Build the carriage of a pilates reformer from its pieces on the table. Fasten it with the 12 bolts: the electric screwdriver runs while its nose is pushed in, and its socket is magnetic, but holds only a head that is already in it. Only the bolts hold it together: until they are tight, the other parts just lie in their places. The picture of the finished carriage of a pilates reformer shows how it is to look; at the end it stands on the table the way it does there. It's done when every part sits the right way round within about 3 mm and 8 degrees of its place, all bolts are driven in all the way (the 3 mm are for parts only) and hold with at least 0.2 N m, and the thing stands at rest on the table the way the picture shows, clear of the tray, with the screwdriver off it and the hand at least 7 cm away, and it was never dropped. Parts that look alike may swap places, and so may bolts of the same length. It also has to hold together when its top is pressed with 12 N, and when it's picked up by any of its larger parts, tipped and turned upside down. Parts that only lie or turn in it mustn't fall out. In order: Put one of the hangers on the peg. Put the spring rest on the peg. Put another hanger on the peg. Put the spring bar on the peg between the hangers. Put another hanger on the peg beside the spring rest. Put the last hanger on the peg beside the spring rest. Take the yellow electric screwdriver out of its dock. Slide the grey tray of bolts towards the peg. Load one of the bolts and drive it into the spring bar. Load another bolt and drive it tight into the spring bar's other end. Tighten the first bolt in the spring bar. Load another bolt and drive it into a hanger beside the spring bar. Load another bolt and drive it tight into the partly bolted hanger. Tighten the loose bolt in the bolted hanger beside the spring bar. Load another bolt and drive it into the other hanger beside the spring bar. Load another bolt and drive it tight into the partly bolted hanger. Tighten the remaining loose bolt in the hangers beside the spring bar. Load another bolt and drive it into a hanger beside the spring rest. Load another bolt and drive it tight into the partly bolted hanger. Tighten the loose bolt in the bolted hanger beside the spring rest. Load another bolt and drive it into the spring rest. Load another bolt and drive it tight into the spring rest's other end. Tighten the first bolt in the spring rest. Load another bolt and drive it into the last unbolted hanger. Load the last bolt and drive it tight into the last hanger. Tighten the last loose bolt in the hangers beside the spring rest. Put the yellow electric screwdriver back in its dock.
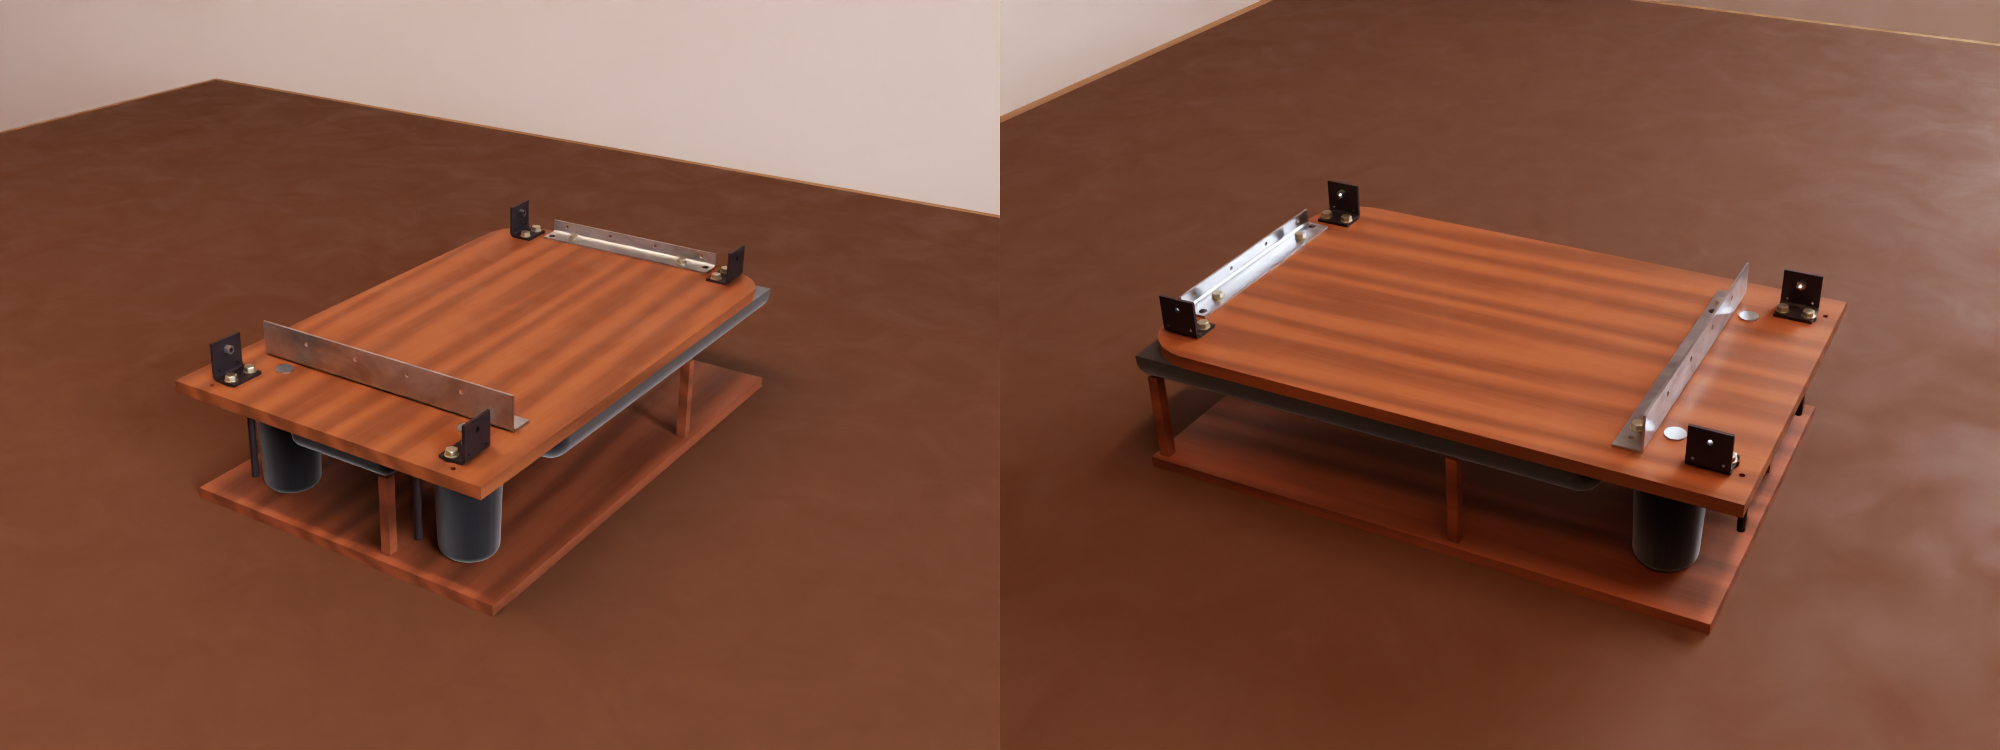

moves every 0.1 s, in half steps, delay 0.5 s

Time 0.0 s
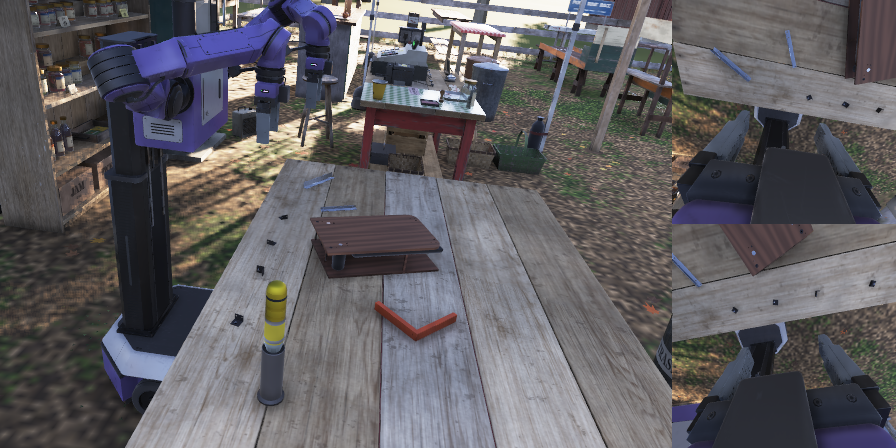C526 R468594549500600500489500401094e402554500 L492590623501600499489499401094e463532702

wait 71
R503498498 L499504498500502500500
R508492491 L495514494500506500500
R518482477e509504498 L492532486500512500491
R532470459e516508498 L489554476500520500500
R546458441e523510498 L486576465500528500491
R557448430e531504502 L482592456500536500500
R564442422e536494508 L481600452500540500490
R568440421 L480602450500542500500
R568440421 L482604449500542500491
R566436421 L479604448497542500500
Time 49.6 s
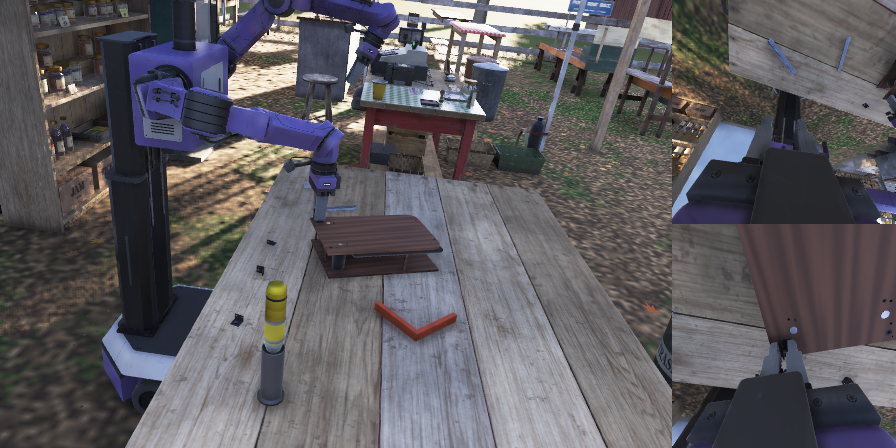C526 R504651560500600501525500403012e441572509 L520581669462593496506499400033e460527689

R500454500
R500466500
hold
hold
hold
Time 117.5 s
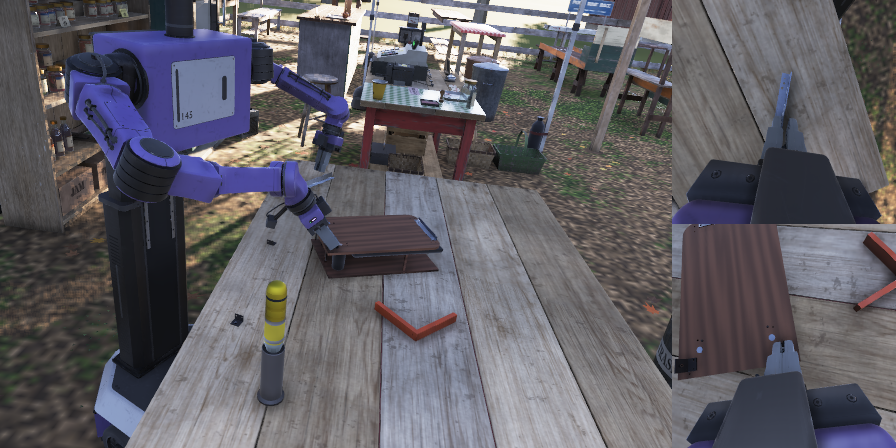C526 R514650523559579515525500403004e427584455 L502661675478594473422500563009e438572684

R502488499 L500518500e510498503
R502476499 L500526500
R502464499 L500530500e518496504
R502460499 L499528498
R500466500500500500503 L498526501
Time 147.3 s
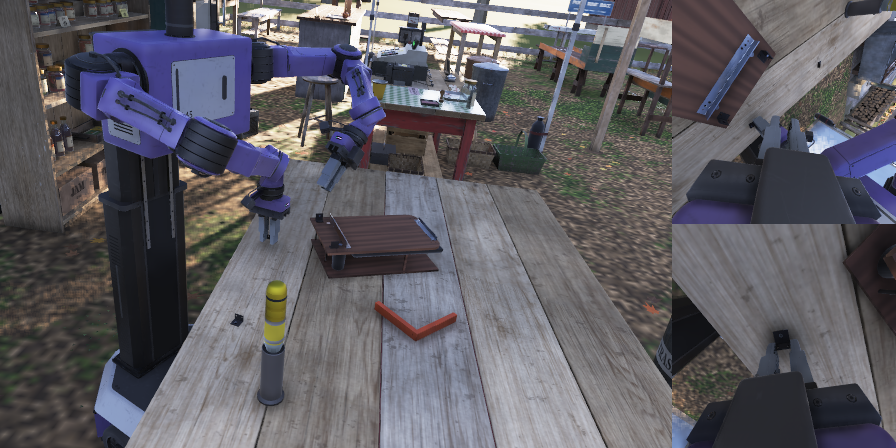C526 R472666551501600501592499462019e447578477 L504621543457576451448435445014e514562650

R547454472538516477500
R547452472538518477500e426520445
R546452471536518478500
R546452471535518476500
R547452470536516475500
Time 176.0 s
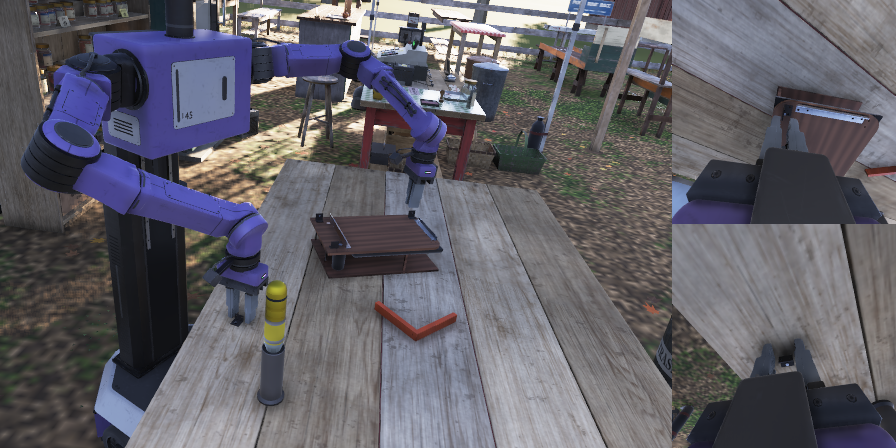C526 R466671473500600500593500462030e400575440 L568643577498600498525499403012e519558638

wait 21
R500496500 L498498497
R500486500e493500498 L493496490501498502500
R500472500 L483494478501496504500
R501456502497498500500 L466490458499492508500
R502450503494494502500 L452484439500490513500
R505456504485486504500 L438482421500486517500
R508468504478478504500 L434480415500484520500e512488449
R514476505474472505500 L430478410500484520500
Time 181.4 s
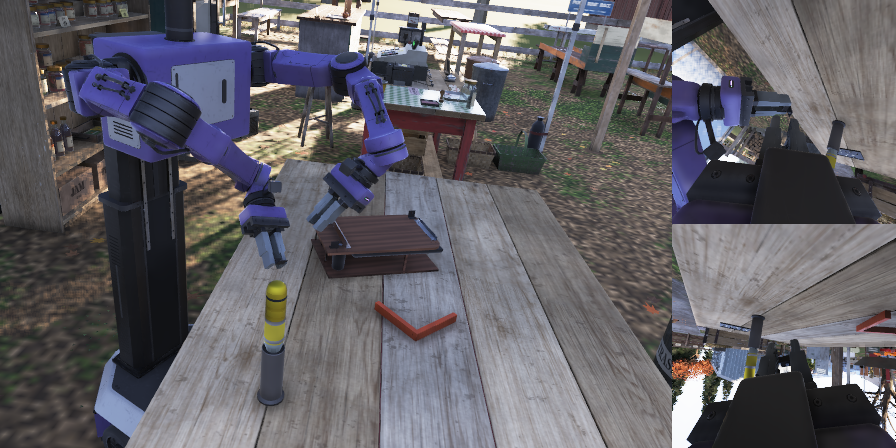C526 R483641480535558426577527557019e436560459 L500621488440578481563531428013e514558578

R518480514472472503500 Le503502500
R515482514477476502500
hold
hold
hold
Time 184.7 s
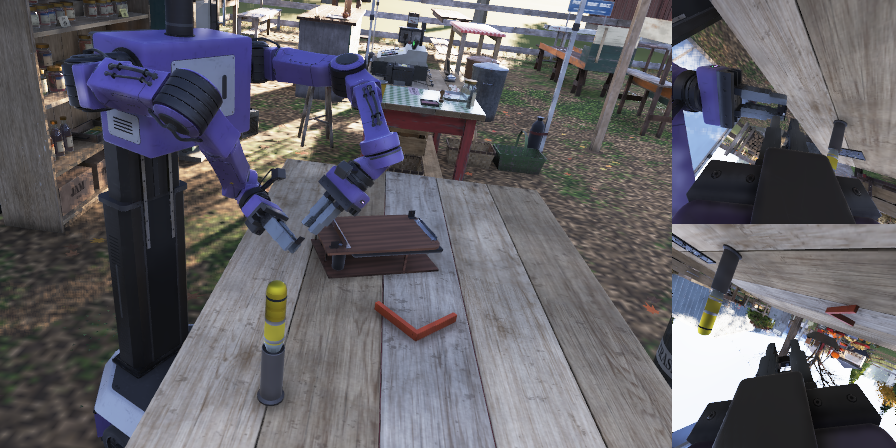C526 R490633485563532429550554568019e442556466 L497623487440578481563531428013e514559577

hold
hold
hold
L500500500500500500497
hold
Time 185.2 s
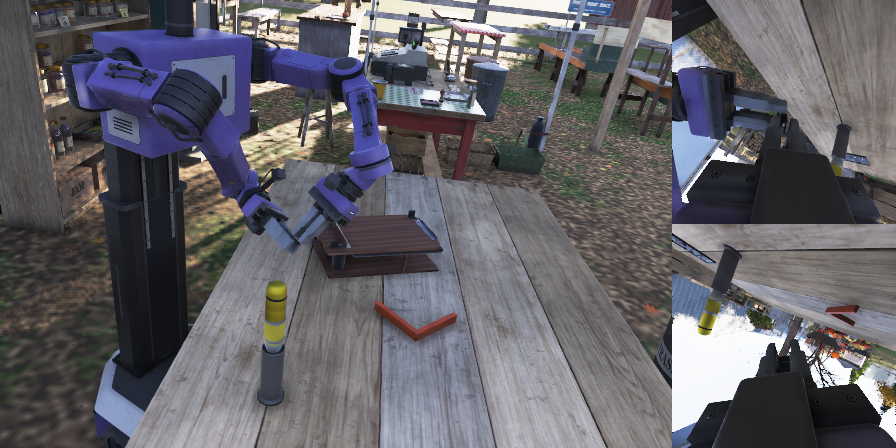C526 R490633485563532429550554568019e442556466 L493628485440578481563531428013e513561576

L500500500500500500497
hold
L500500500500500500497
hold
hold
L500500500500500500507
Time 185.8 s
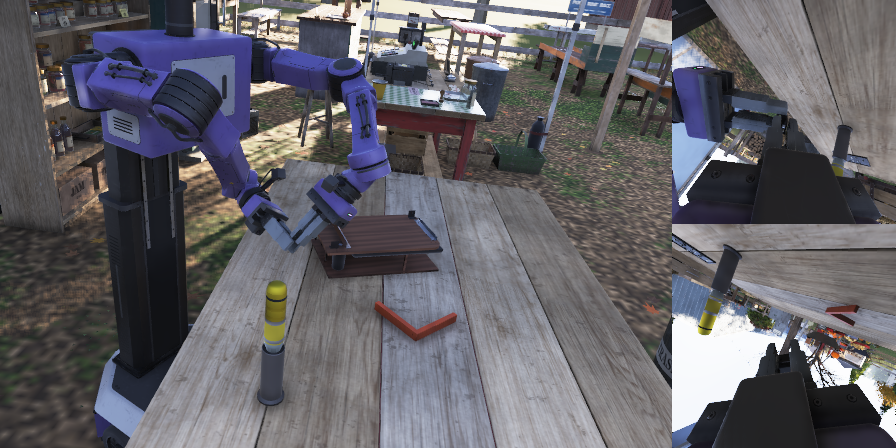C526 R490633485563532429550554568019e442556466 L492629485440578481563531428010e513561575

hold
hold
hold
hold
hold
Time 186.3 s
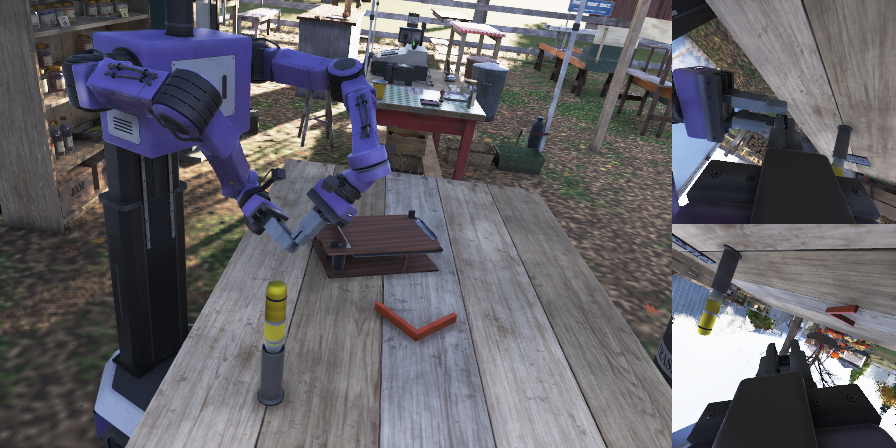C526 R490633485563532429549554568019e442556466 L492629485440578481563531428004e513561575

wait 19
R500500500500500500515
R500500500500500500513
hold
R496496505
R488494511
R476490525e505504506
R466486538e513494520 L500498503
R464482525e512474523 L518500514501504494500
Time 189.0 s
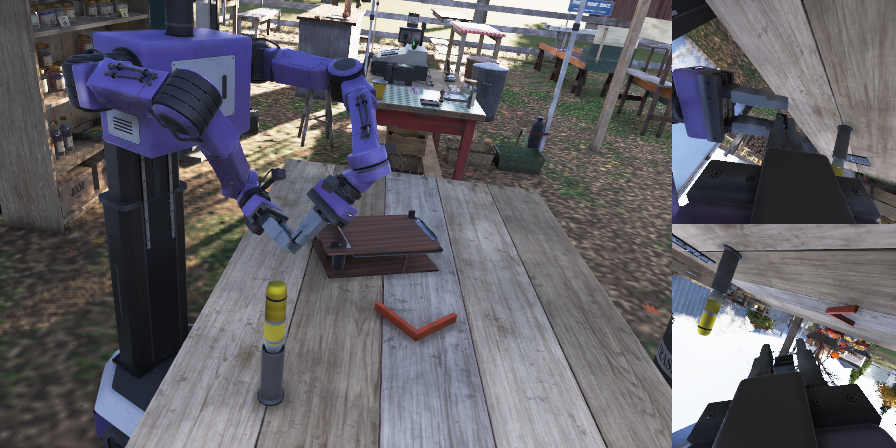C526 R490633485563532429549554568033e442556466 L492629485440578481563531428004e513561575

R470478493 L542504529500508490500
R478476447 L570508547500514483500
R484480415 L592512559502516479500
R487480392 L604512565502518476500e518490534
R488480387e426446441 L609514568502518476500
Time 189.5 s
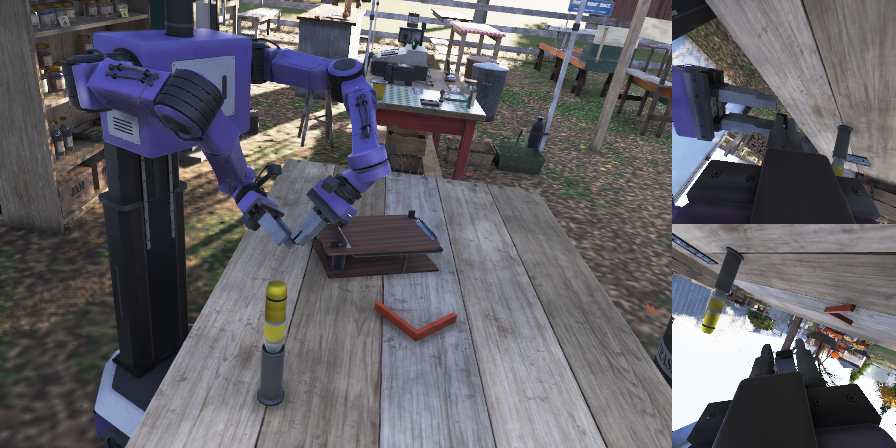C526 R487632489562532429549554568032e443556467 L492629485440578481563531428004e513561575

R488478387 L606514571502520476500
R489478388e420444460 L604516569501520474500
R489476396 L603512568501520474500
R489480406 L606516568501520474500
R490484427e450466487 L606514568501518474500
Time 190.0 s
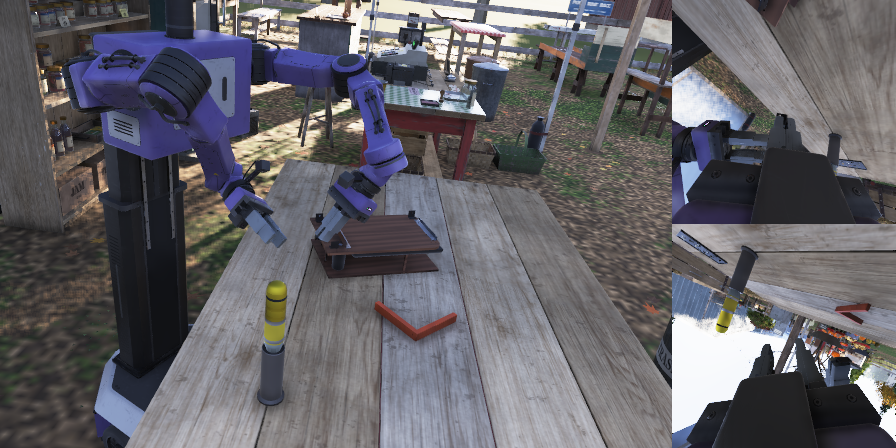C526 R482627478563532429549554568032e437547462 L507631495449585486559523423004e516559581

R492488449 L604512569501518474500
R494494472 L605512566501518474500
L608512567502520476500
R499500496 L609510566502520476500e507510522
Re499500498 L610510567501518474500
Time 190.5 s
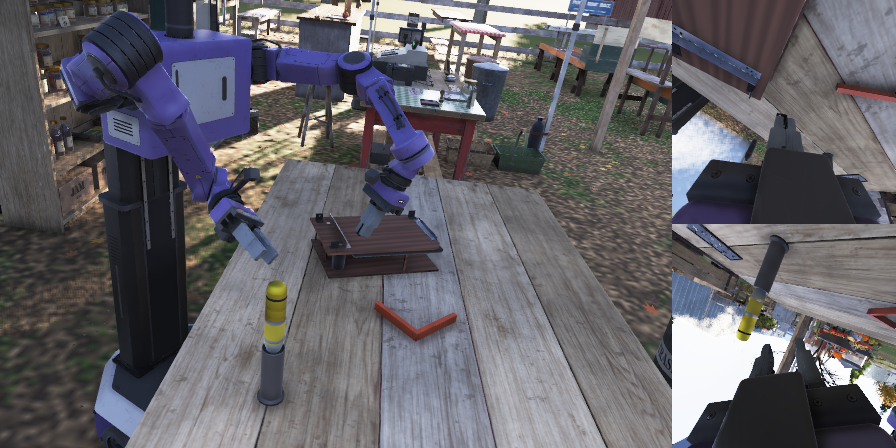C526 R479622454563532429549554568032e421534454 L530634510464593493550513414004e519558588

L608514567501518474500
L608518567501518474500
L593522558500516477500
L574528545501512482500
L545532526500508487500
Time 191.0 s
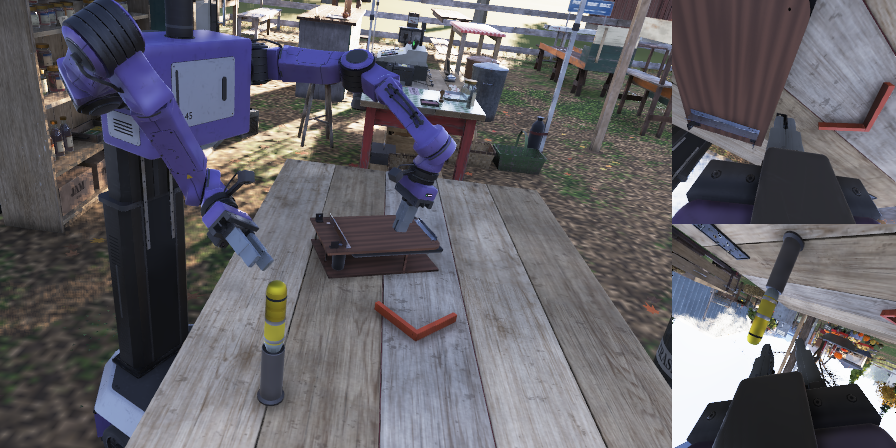C526 R478621447563532429549554568032e416531452 L554636525481598498539505408004e521558594

L520534510
L504526502
hold
hold
hold
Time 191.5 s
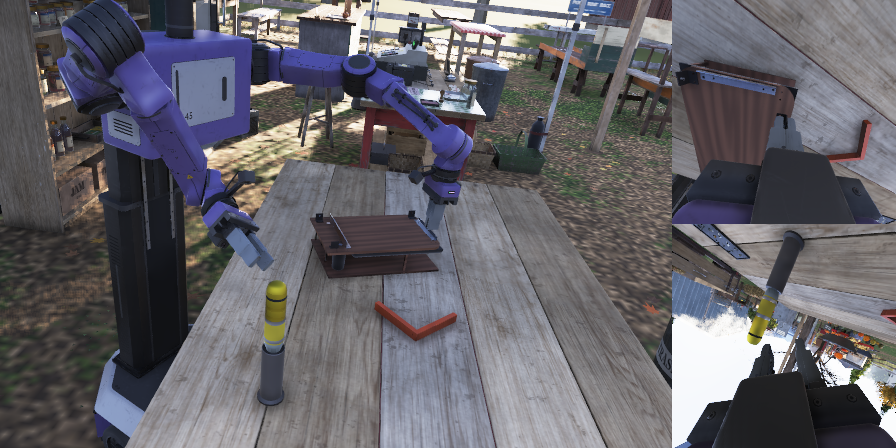C526 R478621447563532429549554568032e416532452 L576641538498600499527500404004e522562598

hold
hold
hold
hold
hold
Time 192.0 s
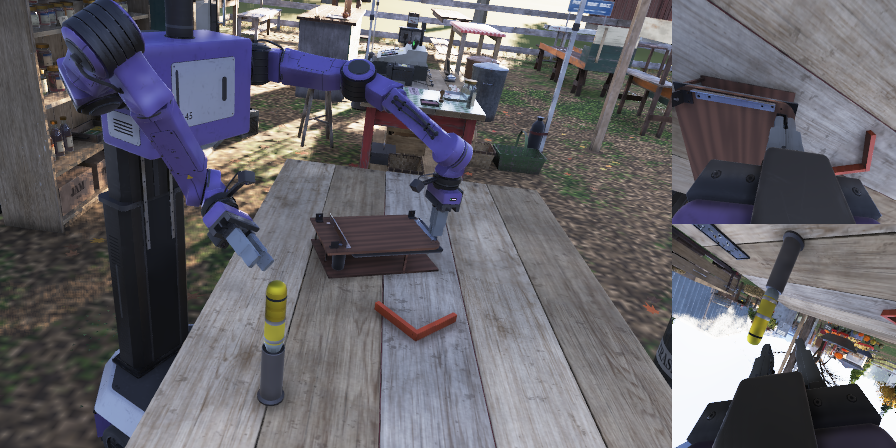C526 R478621447563532429549554568032e416532452 L579645540502600499525499403004e522565597

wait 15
L499506498
L499512498
L499520498
L500522500
L500518500
L502514499
L502510499
L500510500
hold
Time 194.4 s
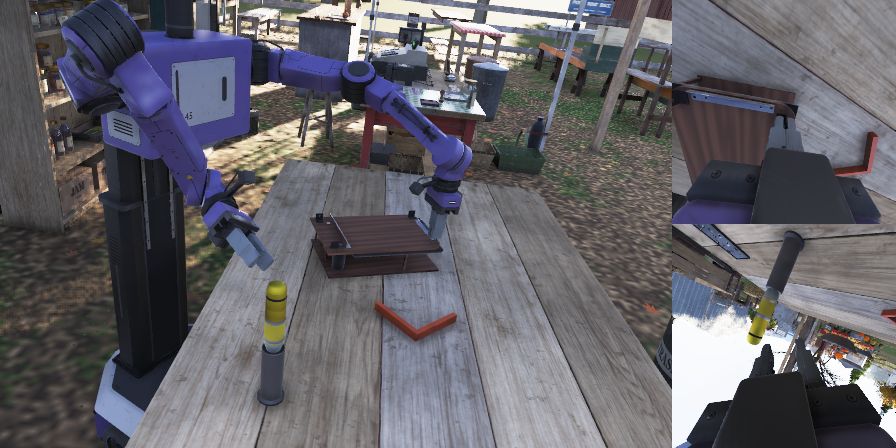C526 R478621447563532429549554568032e416532452 L578648540501600499525499403004e522566596

hold
hold
hold
hold
hold
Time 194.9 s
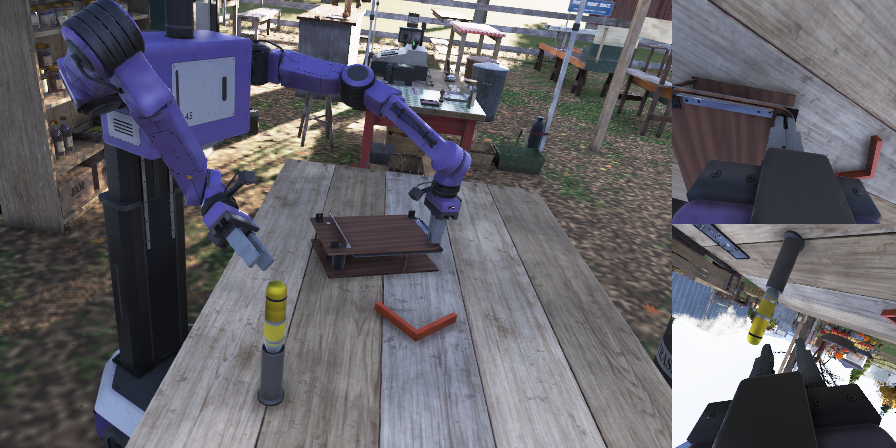C526 R478621447563532429549554568032e416532452 L579651540501600499525499403004e521568595

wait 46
L500500500500500500514
L500500500500500500508
L500500500500500500497
hold
L500494500
L500486500
L498472501
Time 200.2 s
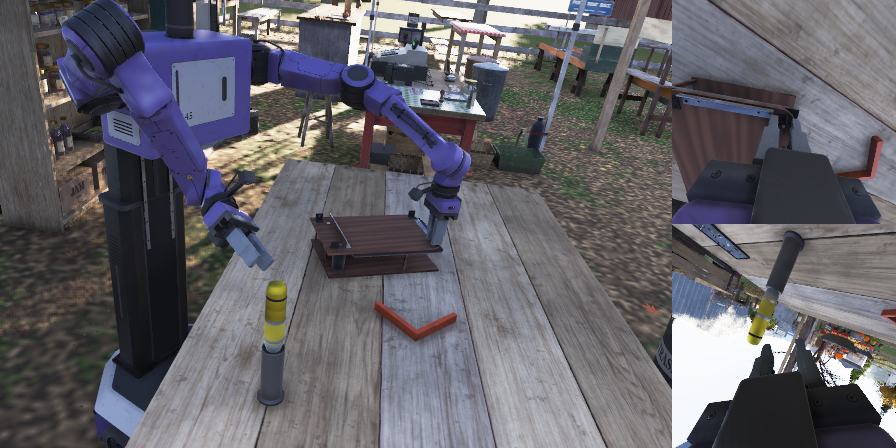C526 R478621447563532429549554568032e416532452 L579651540501600499525499403018e521568595

L497458500
L484448495
L461442484500500500503e506456531
L438444477
L426442471501500502497
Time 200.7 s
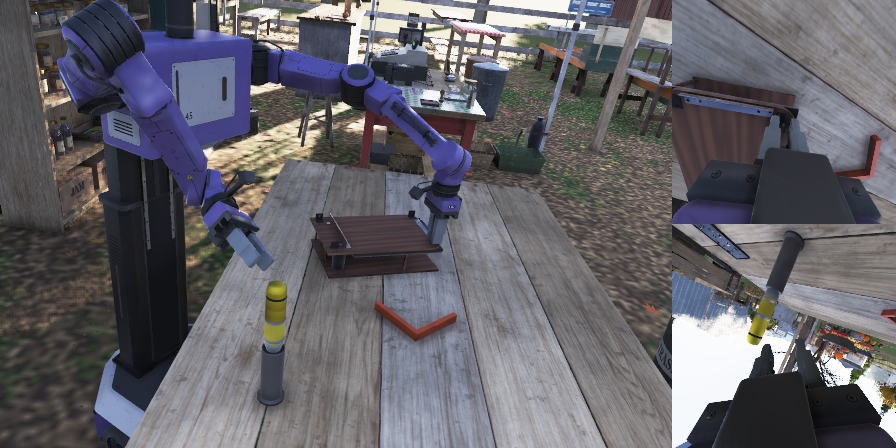C526 R478621447563532429549554568032e416532452 L579650540501600499526499403015e521567595

L422442469
L419442468
L422446469e495456514
L428450471
L443460478
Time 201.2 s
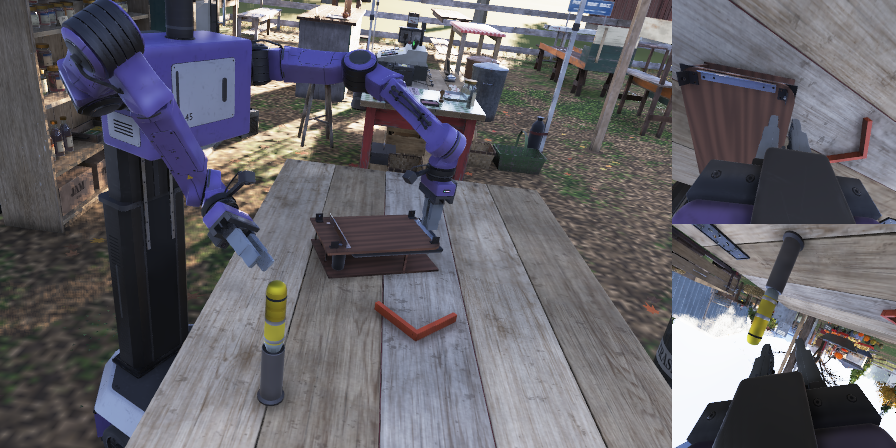C526 R478621447563532429549554568032e415532452 L571638537502600499525499403015e523559601

L460472483498500501503
L477484490
L489492496498500501497
hold
L500498500500500500497
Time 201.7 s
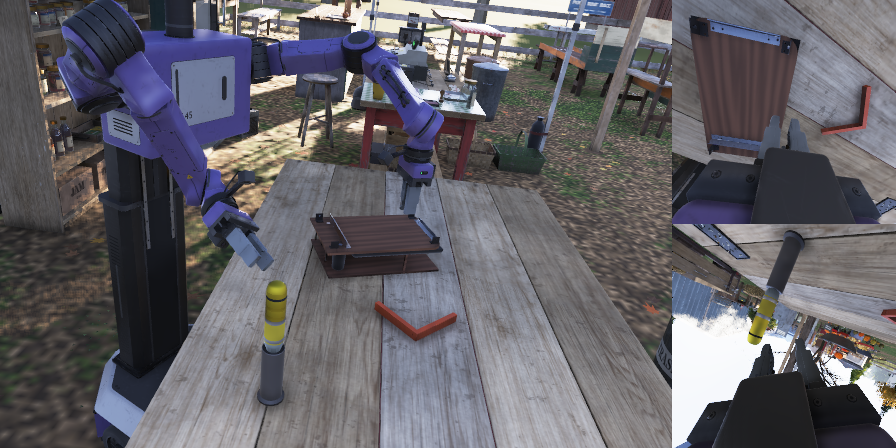C526 R478621447563532429550554568032e416531452 L555626530502600500526499403015e522548604

hold
hold
hold
hold
hold
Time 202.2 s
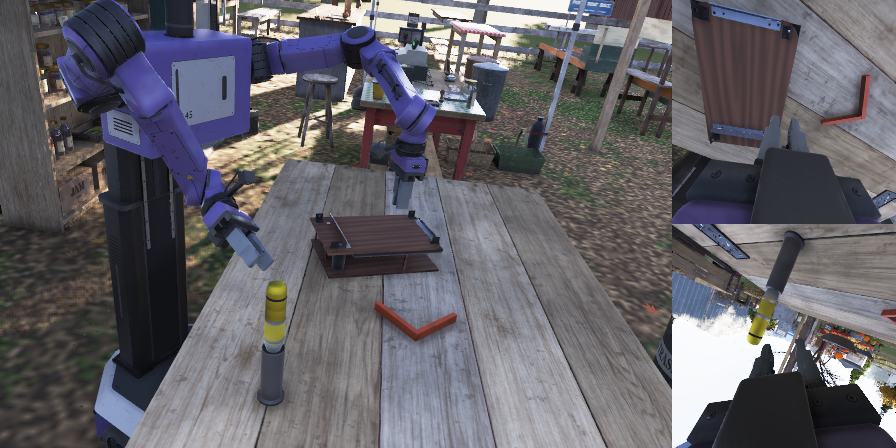C526 R478621447563532429549554568032e416532452 L551623529501600499525499403013e521545604

L500500500500500500503
hold
L500500500500500500497
hold
R497500500 L499500498 B500500498
R493500498 L497500492500502500500 B500500491
R483498490500504500500 L492500479500504500500 B500500481
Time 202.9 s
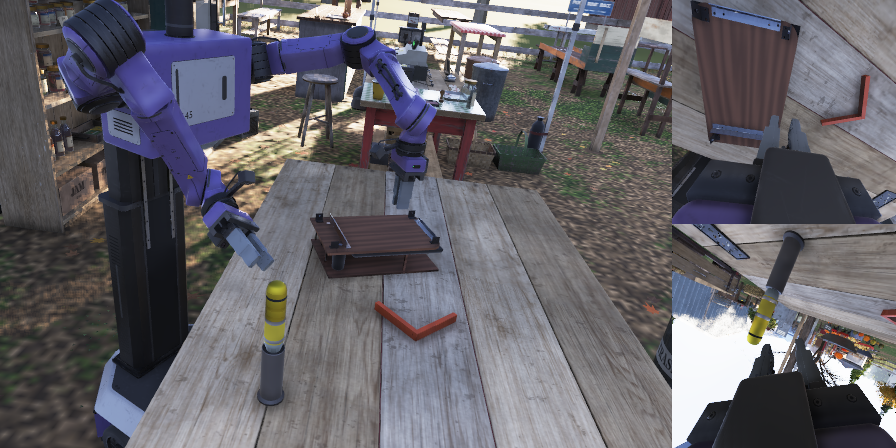C526 R478621447563532429549554568032e416532452 L551623528501600499525499403016e521545604

R468500481500508500500 L487500462500508500500 B500500471
R456500475500510500500 L481500452500510500503 B500500462
R452500476500510500500 L479500448502510499500 B500500454
R454500479500510500500e468500491 L478500451500510500500e488514457 B500500446
R455500484500510500500 L478498457500510500497 B500500439
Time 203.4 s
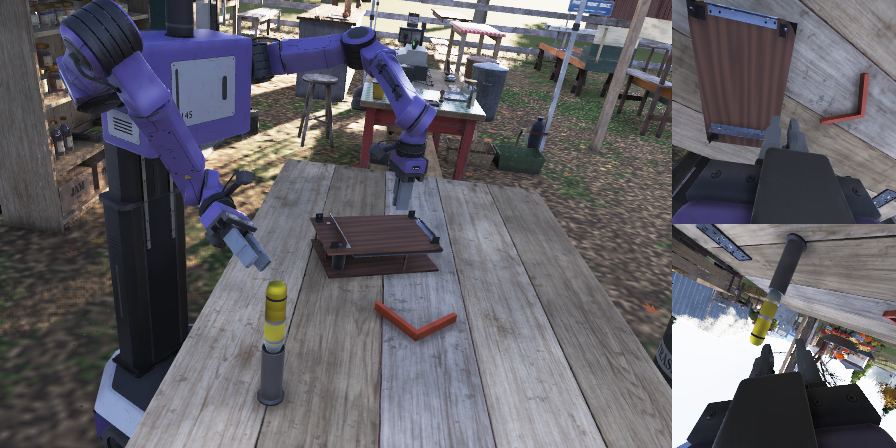C526 R476621446561532428550555567032e415531452 L550623526501600499524499403013e521545603

R458500487500508500500 L477498460500508500500 B500500432
R460498490500508500500 L475498464500508500500 B500500426
R462500493500508500500 L474500469500508500500 B500500422
R466500495 L476500475 B500500418
R472500499500506500500 L481500482499504498500 B500500416
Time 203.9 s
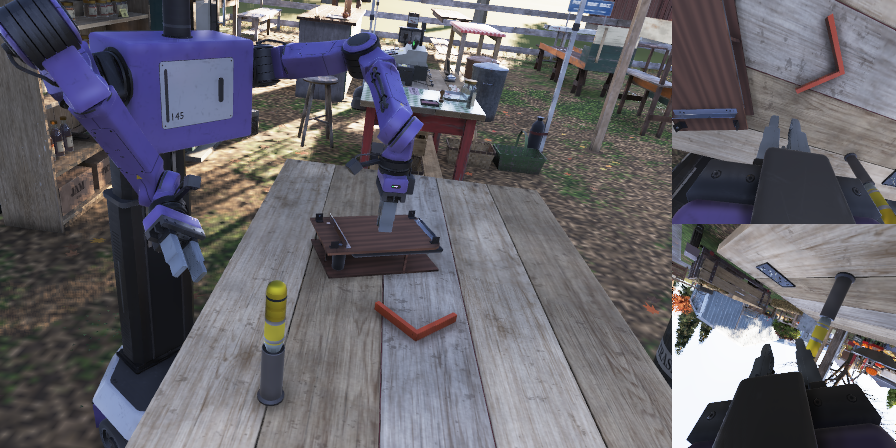C526 R446621432543532416564554554032e393531451 L536623494501600499501499400016e522546577

R480498503 L484498485499504498503 B500500414
R485498504498504501500 L488498491 B500500414
R491498502 L492498496500502500497 B500500414
B500500416
R503500500 L504500502 B500500419
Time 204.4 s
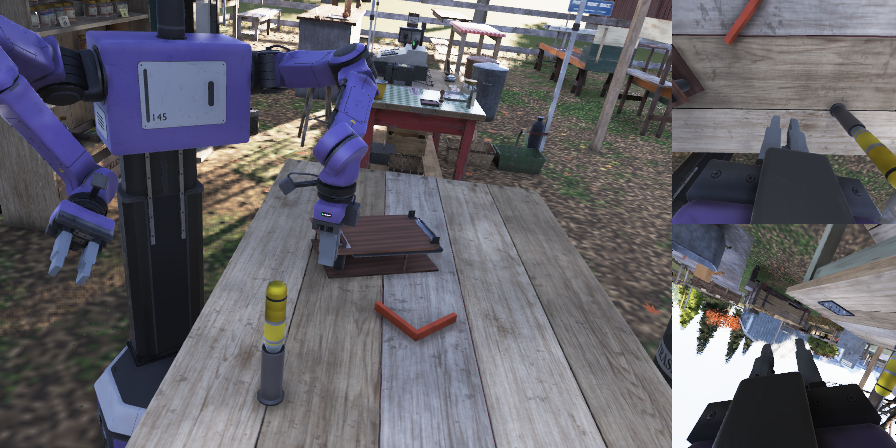C526 R398621426514532406578554530032e356530458 L503623454500600499468499405013e514548540

R510500497499498498500 L509500506498498501500 B500500423
R516500495 L518500507e520502507 B500500428
R521498492500496500500 L523500508500496500500 B500500434
R526498488500494500500 L529500508500494500503 B500500441
R531500484500492500500 L536500508500492500500 B500500448
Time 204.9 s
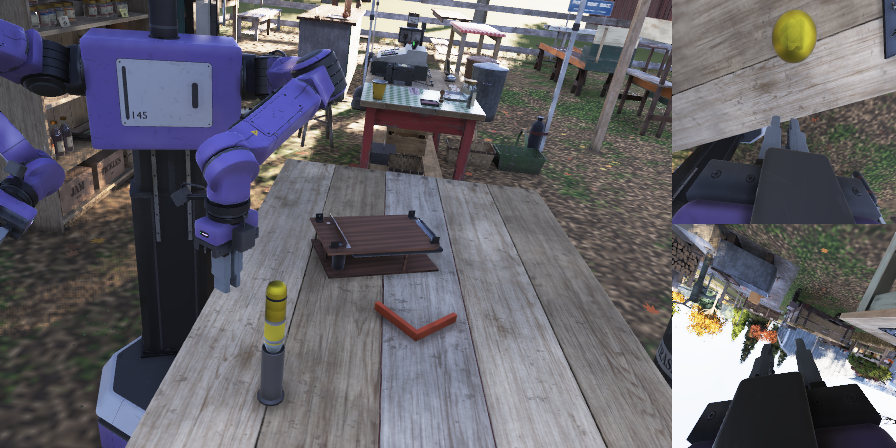C526 R352621435483532407584555503032e323530479 L460623429500600499440500420013e496548506

R534500482500492500500 L542498509500492500497 B500500456
R536500478500492500500e514504485 L546500508500492500500 B500500465
R541498474500492500500 L549500508500492500500e541496512 B500500474
R542500473500490500500 L553500508500490500500 B500500484
R546500471500490500500 L556500508500490500500 B501500493
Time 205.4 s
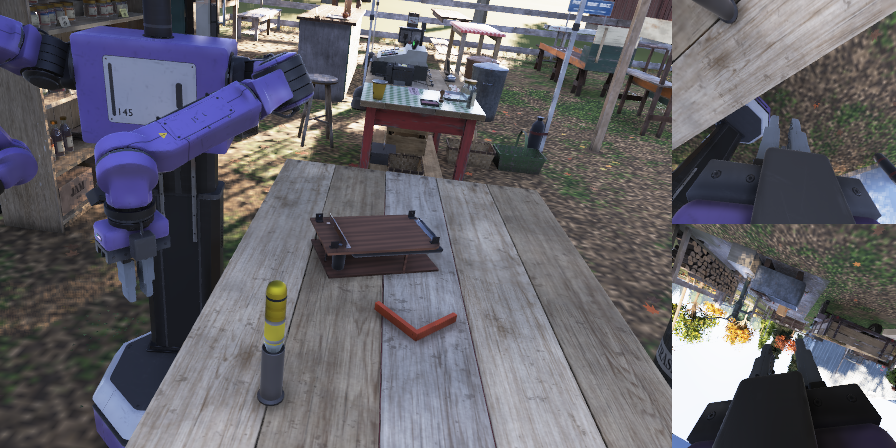C526 R324621449464532412583554485032e304530500 L429623420500600499424499435016e481548486

R544498472500490500500 L554500509500490500500 B506500499
R536498475500492500500 L546500508501492502503 B517500501
R526502481502494499500e508502491 L530502503503494500500 B530500501
R512506483503496500500 L516504495502496499497 B543500500
B553500500
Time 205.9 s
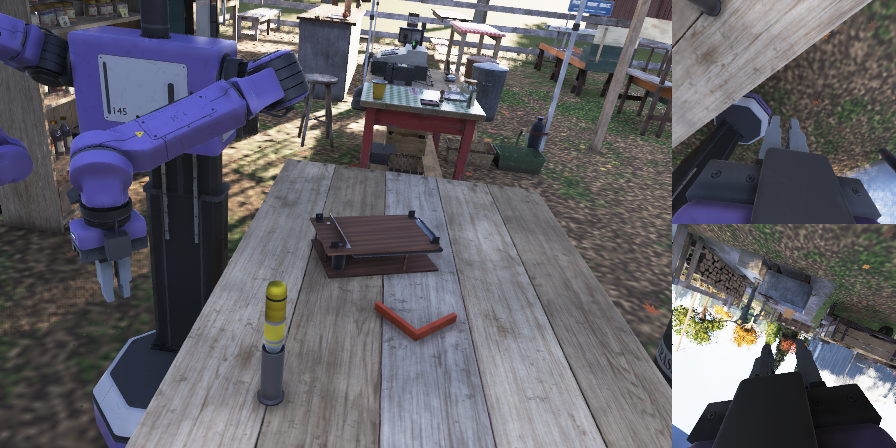C526 R320621452460532414582554482032e300531509 L424623419500600498422499438013e479546479

B560500500
L499502498 B565500500
B567500500
B567500500
L499500498501500502503 B564500500
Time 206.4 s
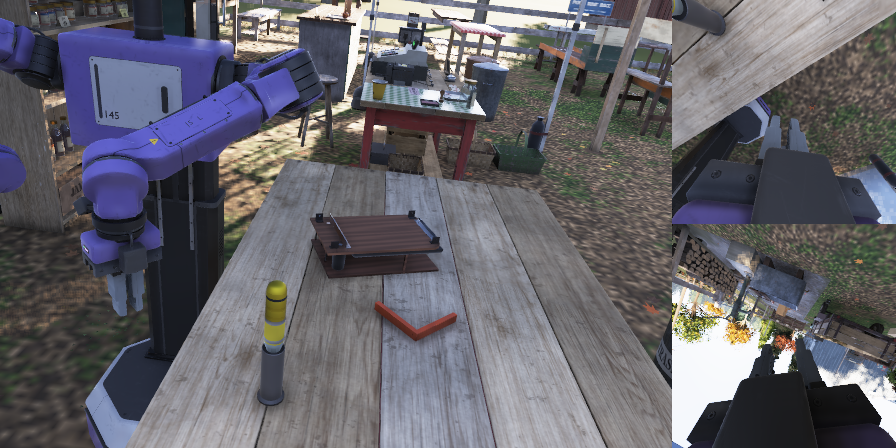C526 R325621435465532412583555486032e302532495 L431623407500600498425499434013e484544470

L500500500 B559500499
R500498503 L501498502500500500497 B551500499
B541500500
B529500500
B516500500
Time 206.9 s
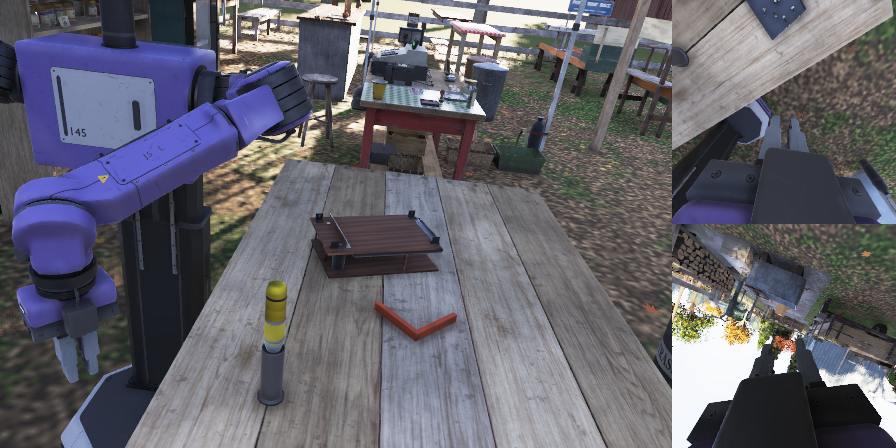C526 R322621400465532412583555487032e299531462 L427623373500600498425499433013e481544438

B505500502
R507496502497498500500 L507496510 B500500508
R518496497499496498500 L520496510498496501500e520504507 B499500518
R531498484500492500500 L536500508500494500500 B499500528
R542500476501490502500 L550502507500490500500 B500500537
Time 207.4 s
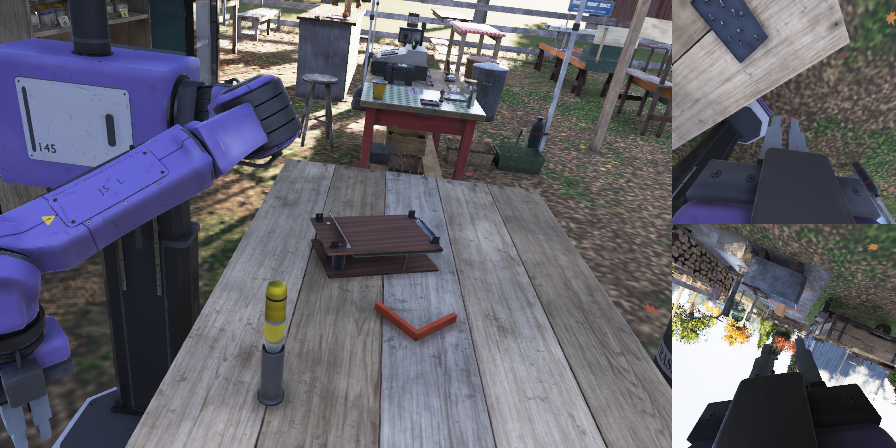C526 R319622378465532412583555487032e296531438 L425624350500600499425500433012e479544413

R548500474501490502500 L554502512500490500500 B500500545
R547500480500490500500 L552500516500490500500 B500500553
R544498485500492500500 L546500521501490502500 B500500561
R543498490500490500500e518506487 L542498523500492500500e535502524 B500500567
R540500490500492500500 L538498521500492500500 B500500573
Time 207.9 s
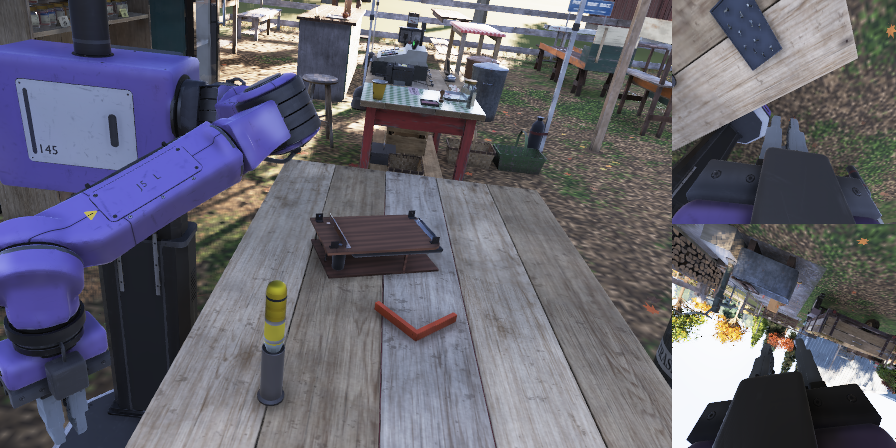C526 R330621373473532409584554494032e300532432 L437623354500600499431499428012e485545417

R537500492500492500500 L536500521500494500500 B500500577
R532500496500494500500 L530500520500494500500 B500500581
R527498500500494500500 L524500519500494500500 B500500584
R521498502 L515498516 B500500586
R515498504500496500500 L511498514500496500500 B500500587
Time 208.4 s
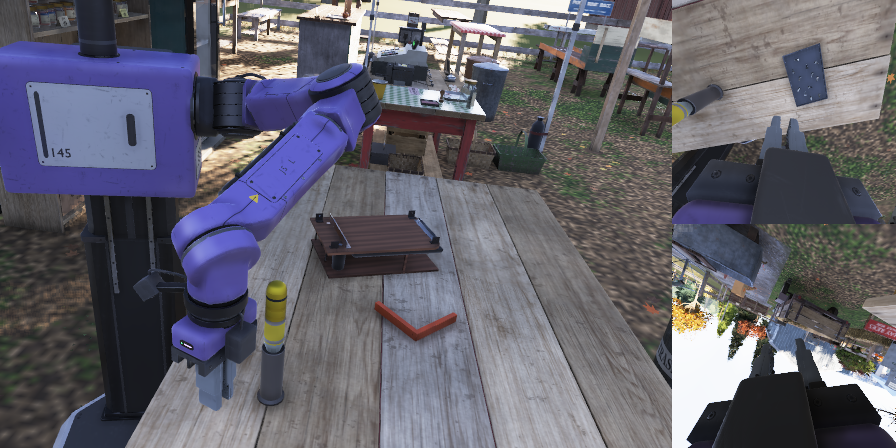C526 R369621359499532405582555517032e322532412 L477623371500600498454499411012e507543442

R510500503 B500500586
R503500500 L502500503 B500500584
R496500498 L498500497 B500500581
R490500497 L494500492502502499500 B500500578
R484498495500502500500 L492498486 B500500573
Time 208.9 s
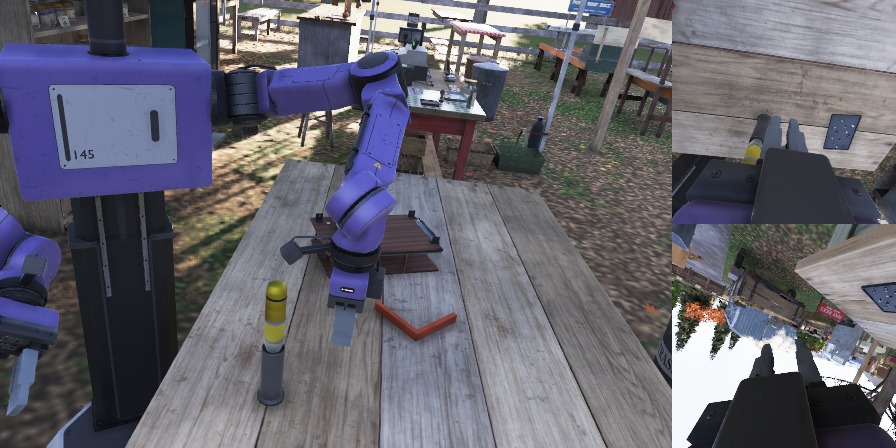C526 R418621358530532410571555544032e355532395 L516623406501600498486499401012e523543483

R480498493500504500500 L490498480500504500500 B500500567
R475500486500506500500 L490500473500506500500 B500500560
R471500484502508499500 L488500467500508500500 B500500553
R467500480502508499500e480502487 L488500461500508500500e500506467 B500500545
R463500478500508500500 L488498457500508500500 B500500537
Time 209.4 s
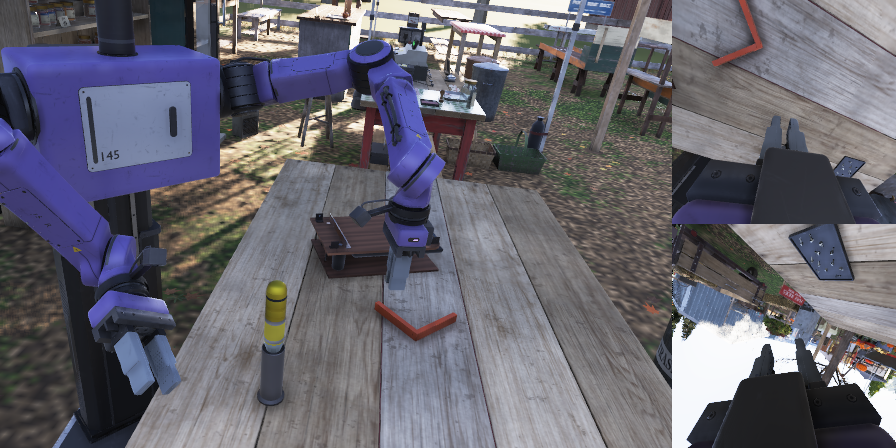C526 R459621371556532423555555563032e389532387 L539623445501600499516499401012e523543521

R462502476500508500500 L487500452500508500500 B500500528
R460502473500510500500 L487500450500510500500 B500500518
R457500470500510500500e474502485 L486500448500510500500 B500500508
R457498470499510498500 L485498446500510500500
R461500474499510498500 L487498452499508498500
